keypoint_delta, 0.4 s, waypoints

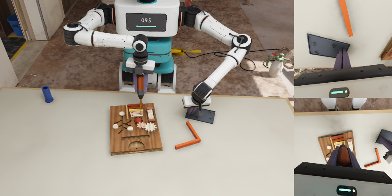R -29 802 982, -1 100 0, 97 1 -23, 33. L 234 956 983, -6 91 42, -99 0 -15, 2. Base. Camera 975, 0 66 75, 100 0 0

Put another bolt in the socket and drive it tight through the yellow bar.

R501500504509500498489500502 L500500499496500500505500501 B500500500
